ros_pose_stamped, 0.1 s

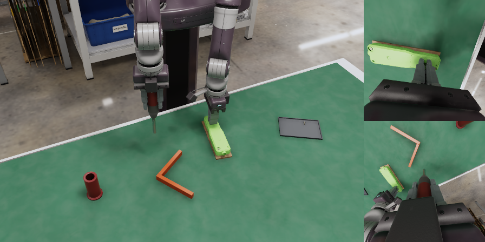R 423 -328 991, -1 1 -100, -37 -93 0, 32. L 397 -98 809, 0 0 -100, -97 23 0, 7. Base. Camera 1167 -604 1682, -64 32 -69, 44 90 1
right_pose: {position: {x: 0.4235, y: -0.3284, z: 0.9913}, orientation: {x: -0.982, y: 0.189, z: 0.005, w: 0.002}}
right_gripper: {position: 0.0320}
left_pose: {position: {x: 0.3975, y: -0.0981, z: 0.8086}, orientation: {x: 0.620, y: -0.785, z: 0.000, w: 0.002}}
left_gripper: {position: 0.0071}
base: {forward: 0.0000, left: 0.0000, turn_left: 0.000}

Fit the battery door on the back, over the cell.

right_pose: {position: {x: 0.4237, y: -0.3284, z: 0.9922}, orientation: {x: -0.982, y: 0.189, z: 0.004, w: 0.002}}
right_gripper: {position: 0.0223}
left_pose: {position: {x: 0.3975, y: -0.0986, z: 0.8087}, orientation: {x: 0.620, y: -0.785, z: 0.000, w: 0.003}}
left_gripper: {position: 0.0121}
base: {forward: 0.0000, left: 0.0001, turn_left: 0.000}
